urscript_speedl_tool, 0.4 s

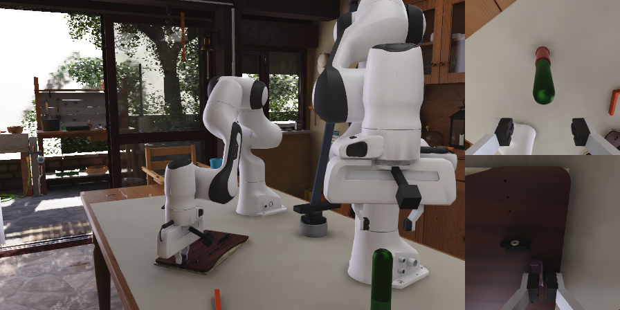R -154 456 1114, -1 100 0, -42 0 -91, 7. L 250 202 632, -1 100 0, -100 -1 8, 58. Camera 487, 0 14 99, 100 1 0

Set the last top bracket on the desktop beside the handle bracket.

speedl(in_tool([0.000, -0.001, -0.001, 0.00, 0.00, 0.00]), a=5) # right
rq_move(182) # right
speedl(in_tool([0.000, 0.000, 0.000, 0.00, 0.00, 0.00]), a=5) # left
rq_move(71) # left
